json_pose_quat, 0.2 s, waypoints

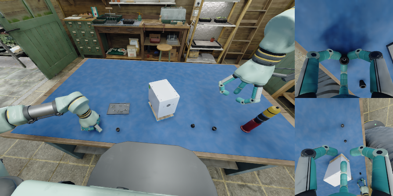R 419 -309 279, 1 -1 -100, -70 72 -1, 34, tips 0 -26 133, 22 12 133, -22 12 132. L 363 336 4, 0 0 -100, 100 -1 0, 17, tips 0 18 132, 14 -8 132, -14 -8 131. Base. Head 5 47. Camera 104 7 574, 68 6 -73, 9 -100 0
{"right": {"position": [0.419, -0.309, 0.279], "rotation": [0.002, -0.377, 0.926, -0.004], "gripper": 0.034, "thumb": [0.000, -0.026, 0.133], "index": [0.022, 0.012, 0.133], "middle": [-0.022, 0.012, 0.132]}, "left": {"position": [0.363, 0.336, 0.004], "rotation": [0.000, 0.711, 0.703, 0.000], "gripper": 0.017, "thumb": [0.000, 0.018, 0.132], "index": [0.014, -0.008, 0.132], "middle": [-0.014, -0.008, 0.131]}, "base": [0.000, 0.000, 0.000], "head": [0.087, 0.814]}

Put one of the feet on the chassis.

{"right": {"position": [0.420, -0.331, 0.226], "gripper": 0.035, "thumb": [0.000, -0.025, 0.133], "index": [0.023, 0.013, 0.133], "middle": [-0.021, 0.013, 0.132]}, "left": {"position": [0.366, 0.331, 0.031], "rotation": [0.005, 0.707, 0.707, -0.003], "gripper": 0.002, "thumb": [0.000, 0.015, 0.130], "index": [0.009, -0.006, 0.129], "middle": [-0.010, -0.006, 0.129]}, "base": [0.000, 0.000, -0.001]}
